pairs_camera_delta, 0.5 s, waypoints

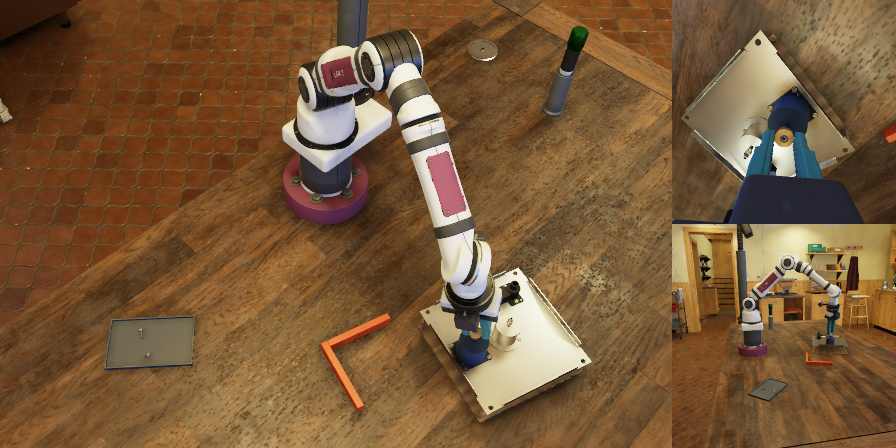R 222 167 1134, 22 49 84, -93 -16 33, 19. Camera 1880, 2 -61 -79

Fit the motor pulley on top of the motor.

position x=+1 y=+3 z=+5 rotation rx=+0.2 ry=+0.0 rz=+0.0 grip=-19
